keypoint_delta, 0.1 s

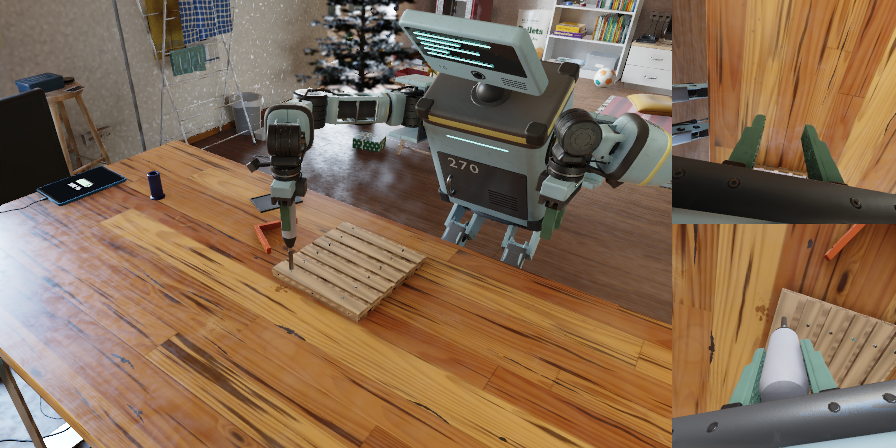R -110 641 1046, 0 100 0, 15 0 99, 37. L 442 552 879, 0 100 1, -63 1 -77, 41. Base. Camera 818, 0 53 85, 100 -1 0

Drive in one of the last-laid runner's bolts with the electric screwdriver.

R500499500502500510499500490 L500500500501499500501500501 B500500500
